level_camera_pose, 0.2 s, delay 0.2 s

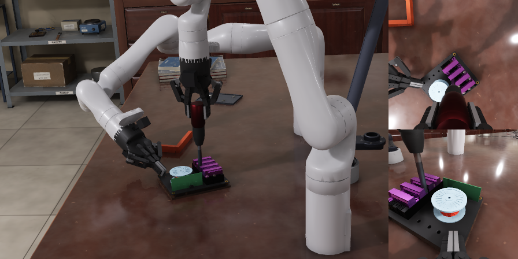R -145 728 1597, 63 51 -59, -67 -1 -74, 0. L -28 557 1564, -1 100 6, 94 3 -34, 37. Camera 1524, -2 36 93, 100 7 0
R464682649563551441433499426000 L493639641499600506594503466037

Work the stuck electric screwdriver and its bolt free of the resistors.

R463687650562553442432500427000 L495639640499600507594503466028
